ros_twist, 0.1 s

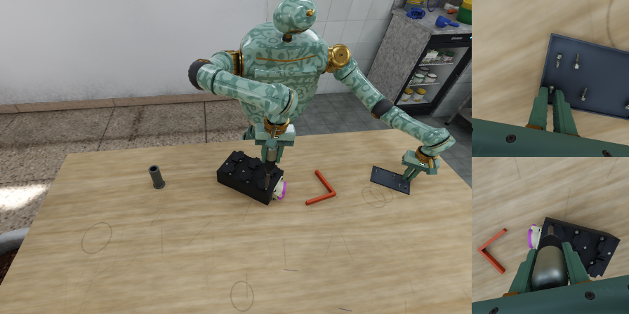R 607 -153 245, 4 0 -100, -16 -99 0, 34. L 568 463 19, 0 0 -100, -58 -82 0, 9. Base. Camera 1116 -328 797, -69 8 -72, 12 99 1

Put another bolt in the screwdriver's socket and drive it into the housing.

right_twist: {linear: {x: 0.000, y: 0.000, z: 0.000}, angular: {x: 0.00, y: 0.00, z: 0.00}}
right_gripper: {position: 0.024}
left_twist: {linear: {x: 0.000, y: 0.000, z: 0.000}, angular: {x: 0.01, y: -0.02, z: 0.00}}
left_gripper: {position: 0.006}
cmd_vel: {linear: {x: 0.000, y: 0.000}, angular: {z: 0.00}}
